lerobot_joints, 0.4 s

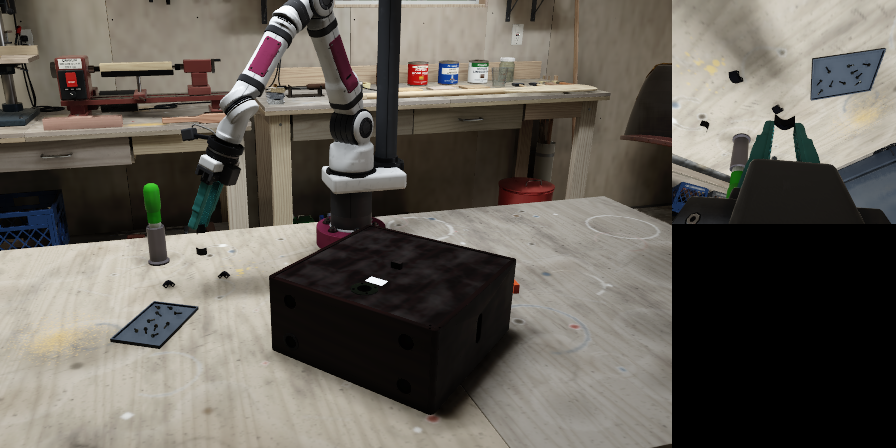R joints 55 19 119 -42 36 -86, 177 -364 151, -7 -37 -93, 76 -62 18, 23. Camera 1333 -389 553, -91 24 -34, 26 97 0
{"j1.pos": 54.7, "j2.pos": 19.2, "j3.pos": 118.6, "j4.pos": -41.7, "j5.pos": 35.7, "j6.pos": -86.3, "grip.pos": 29}

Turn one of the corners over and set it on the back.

{"j1.pos": 46.3, "j2.pos": 17.1, "j3.pos": 111.3, "j4.pos": -24.4, "j5.pos": 42.8, "j6.pos": -73.4, "grip.pos": 0}
